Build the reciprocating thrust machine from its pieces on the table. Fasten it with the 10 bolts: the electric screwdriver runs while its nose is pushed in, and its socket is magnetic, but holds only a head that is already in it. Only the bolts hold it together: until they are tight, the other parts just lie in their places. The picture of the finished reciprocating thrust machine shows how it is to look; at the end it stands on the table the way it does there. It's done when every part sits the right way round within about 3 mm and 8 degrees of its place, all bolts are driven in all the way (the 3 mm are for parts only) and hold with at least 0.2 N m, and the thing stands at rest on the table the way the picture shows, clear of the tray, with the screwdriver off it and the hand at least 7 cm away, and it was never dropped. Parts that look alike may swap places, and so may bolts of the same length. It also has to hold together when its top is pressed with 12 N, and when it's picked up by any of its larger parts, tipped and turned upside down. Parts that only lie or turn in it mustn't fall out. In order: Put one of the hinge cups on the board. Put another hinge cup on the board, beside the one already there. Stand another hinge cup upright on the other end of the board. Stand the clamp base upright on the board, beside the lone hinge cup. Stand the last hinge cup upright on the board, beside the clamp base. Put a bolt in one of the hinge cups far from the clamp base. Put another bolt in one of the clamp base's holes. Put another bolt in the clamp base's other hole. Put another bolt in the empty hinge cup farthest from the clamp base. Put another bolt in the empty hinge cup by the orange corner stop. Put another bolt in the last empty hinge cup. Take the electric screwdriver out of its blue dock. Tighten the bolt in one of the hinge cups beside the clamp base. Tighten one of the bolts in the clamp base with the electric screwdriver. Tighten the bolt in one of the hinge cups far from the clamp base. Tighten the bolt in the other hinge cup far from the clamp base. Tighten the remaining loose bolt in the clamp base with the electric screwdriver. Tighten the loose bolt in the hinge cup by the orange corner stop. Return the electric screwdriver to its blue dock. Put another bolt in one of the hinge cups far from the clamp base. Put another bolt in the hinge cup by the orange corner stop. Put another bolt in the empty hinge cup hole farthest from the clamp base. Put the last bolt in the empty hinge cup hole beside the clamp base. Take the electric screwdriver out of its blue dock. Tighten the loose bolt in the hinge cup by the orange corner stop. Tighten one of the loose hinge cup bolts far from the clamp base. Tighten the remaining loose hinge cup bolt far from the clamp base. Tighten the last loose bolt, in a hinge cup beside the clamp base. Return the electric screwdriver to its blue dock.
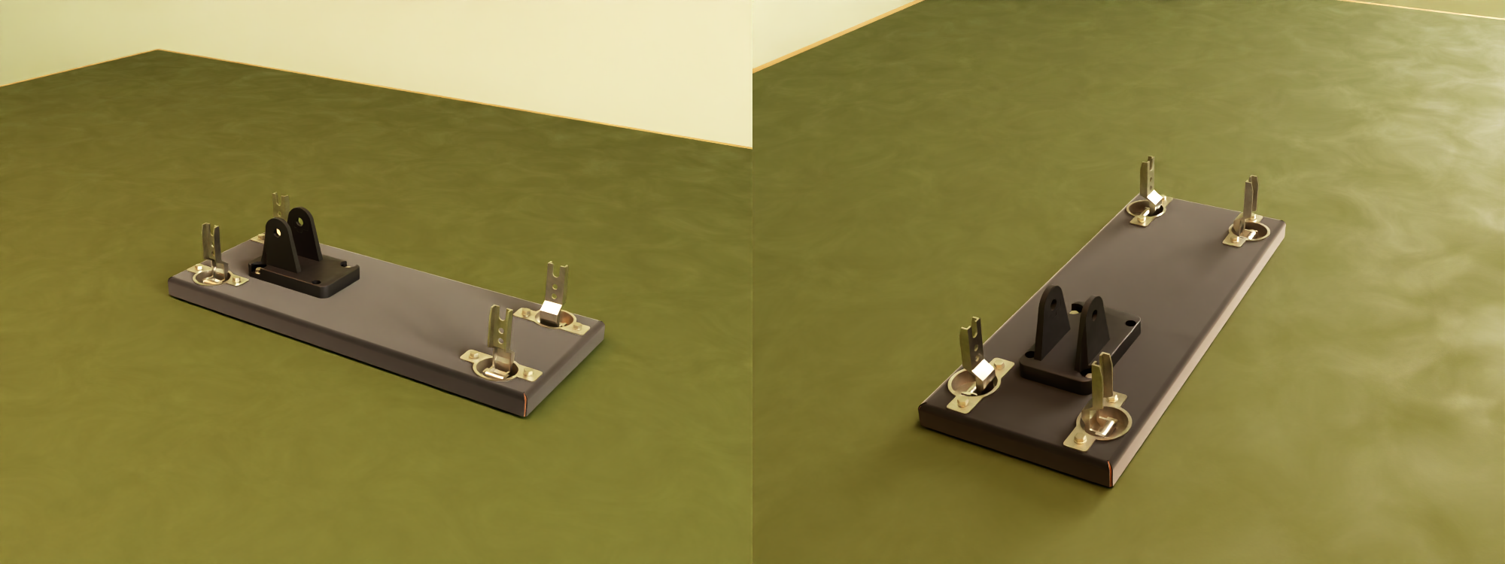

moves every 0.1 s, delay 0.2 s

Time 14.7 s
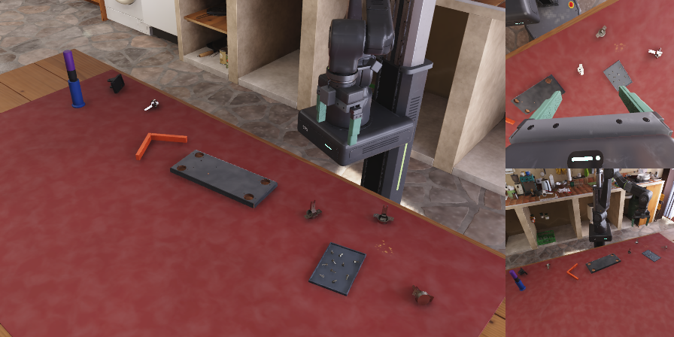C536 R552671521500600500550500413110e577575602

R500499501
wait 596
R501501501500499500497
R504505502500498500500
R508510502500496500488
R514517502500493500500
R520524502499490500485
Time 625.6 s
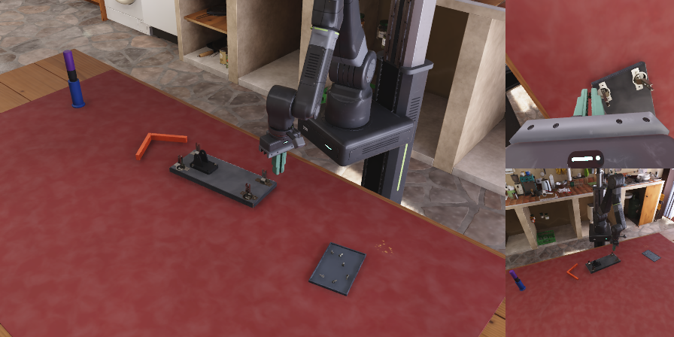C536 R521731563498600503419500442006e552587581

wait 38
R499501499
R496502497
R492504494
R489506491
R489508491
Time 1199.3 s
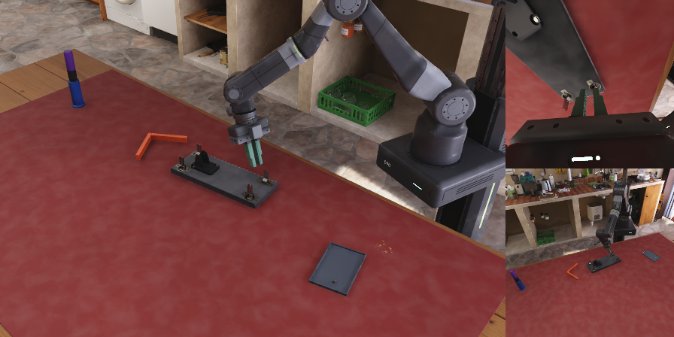C536 R506728567520594472581500559012e559606573

hold
hold
hold
hold
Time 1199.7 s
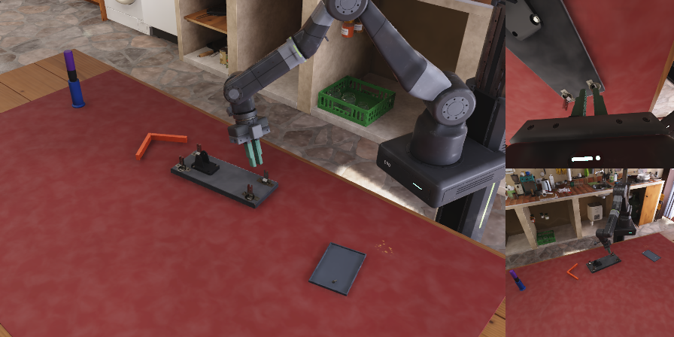C536 R506728567521594472581500559012e559606573

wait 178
R501499498
R503499495501502500500
R506499490502504500500
R510499482503507499500
R513499475504510499500
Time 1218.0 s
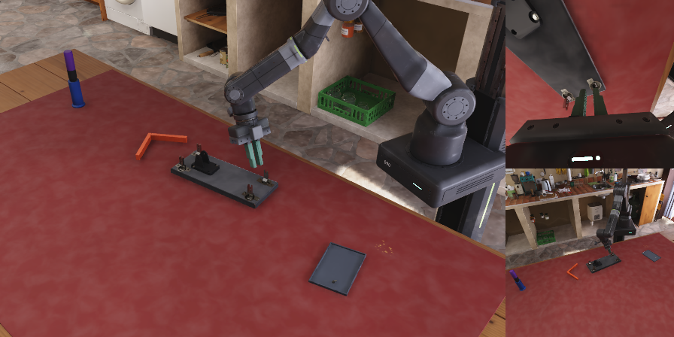C536 R506728566520594472582499557012e559606572

R516499466506514499500
R520498460506516498500
R522498458506517498500
R521498458506518499500
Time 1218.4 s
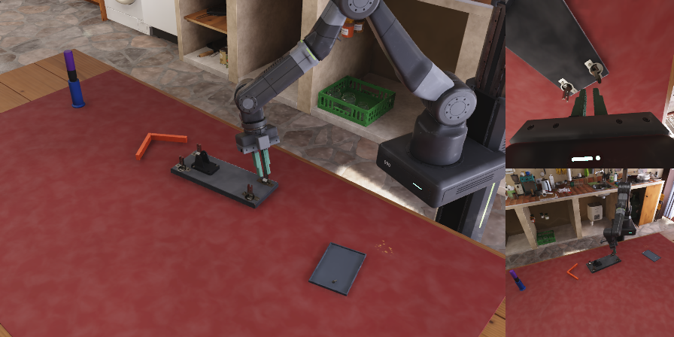C536 R512727553517596476591494541012e563602565

R521499457506518499500
R521499457506518499500
R521498458506518499500
R522498458506518500500
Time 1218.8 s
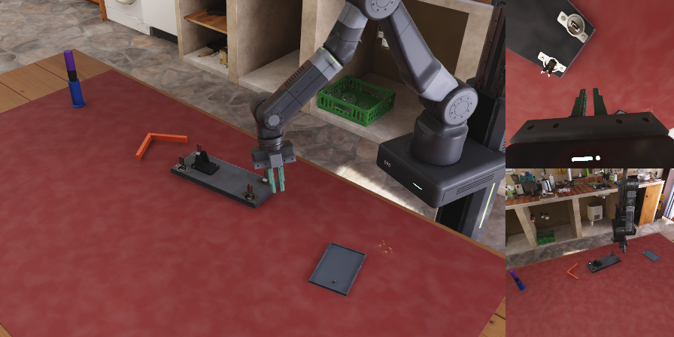C536 R522727532513597482599489511012e573598551

R521498457505518500500
R522498457505518500500
R521498457505518500500
R521498457505518501500
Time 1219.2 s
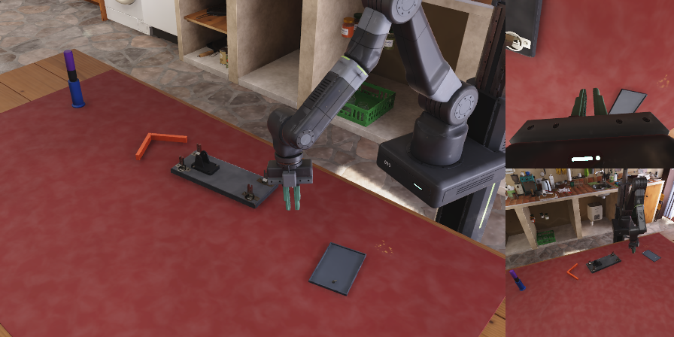C536 R530727515510599487598489486012e579596542

R521499457504518501500
R521498457504518501500
R521498458504519501500
R521499459504519502500
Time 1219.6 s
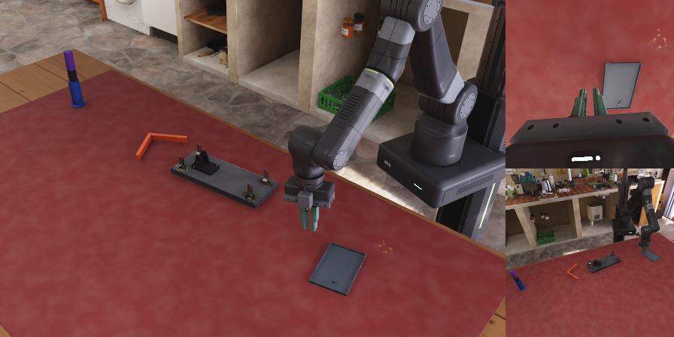C536 R539726495505600492591492459012e587597531

R520501461503517502500
R519503464503515501503
R515506472502513501500
R511510480501510501500
